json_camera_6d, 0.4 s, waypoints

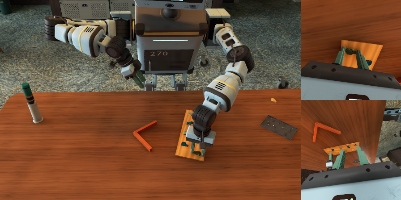R -38 -81 1185, 50 67 55, 13 -69 71, 36. L 204 224 1112, 0 78 62, -94 -22 27, 34. Base. Camera 893, 0 -78 -63
{"right": {"position": [-0.038, -0.081, 1.185], "rotation": [-0.855, 0.286, 0.433, 0.132, -0.687, 0.714], "gripper": 0.036}, "left": {"position": [0.204, 0.224, 1.112], "rotation": [-0.351, 0.581, -0.734, -0.936, -0.220, 0.273], "gripper": 0.034}, "base": [0.000, 0.000, 0.000]}

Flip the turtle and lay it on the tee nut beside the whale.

{"right": {"position": [-0.038, -0.081, 1.186], "rotation": [-0.854, 0.291, 0.431, 0.129, -0.685, 0.718], "gripper": 0.036}, "left": {"position": [0.206, 0.223, 1.116], "rotation": [-0.365, 0.581, -0.727, -0.931, -0.231, 0.283], "gripper": 0.026}, "base": [0.000, 0.000, 0.000]}
